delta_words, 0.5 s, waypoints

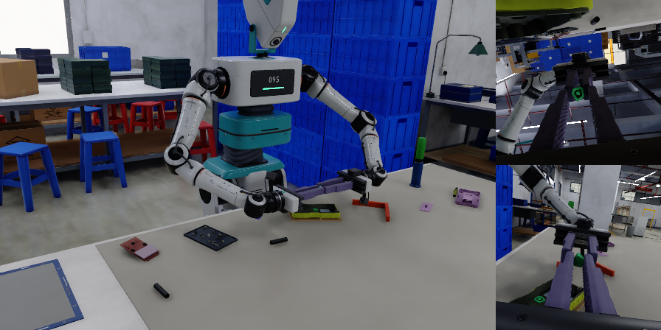R 250 518 1354, 83 0 56, 56 0 -83, 14. L 271 515 1367, -86 1 -52, 52 0 -86, 29. Base. Camera 1401, 1 31 95, 100 -3 0

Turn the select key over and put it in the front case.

R right 0 tipaway 0 close 1 L left 2 close 6 B500500500
